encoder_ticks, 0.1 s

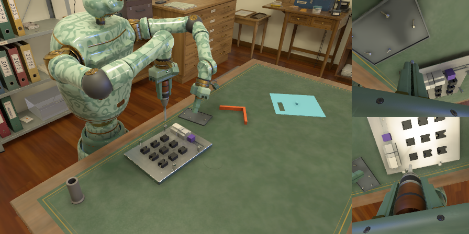R joints 109 27 -81 107 -124 124 56, 459 -85 239, 1 -1 -100, -31 -95 0, 38. L joints 112 33 -121 95 -75 54 72, 518 101 69, -8 -42 -90, 69 -68 26, 2. Torso joints 237. Base. Camera 930 -903 775, -38 73 -57, 89 45 -1
3293,2358,1124,3266,636,3460,2685,38,3317,2425,667,3124,1196,2667,2872,2,237,0,0,2048

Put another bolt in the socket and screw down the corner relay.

3316,2263,1133,3214,646,3472,2656,28,3298,2466,703,3163,1191,2647,2696,0,236,0,0,2048
